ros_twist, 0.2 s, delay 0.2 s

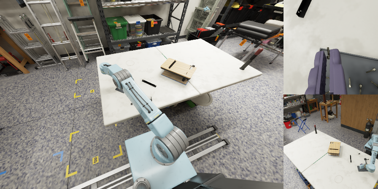R 668 76 79, -33 -74 -58, -90 43 -3, 7. Base. Camera 11 159 670, 59 -21 -78, -34 -94 0

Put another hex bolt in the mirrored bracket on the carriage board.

twist: {linear: {x: -0.018, y: -0.220, z: 0.037}, angular: {x: -0.11, y: -0.75, z: -0.45}}
gripper: {position: 0.008}
cmd_vel: {linear: {x: 0.000, y: 0.000}, angular: {z: 0.00}}
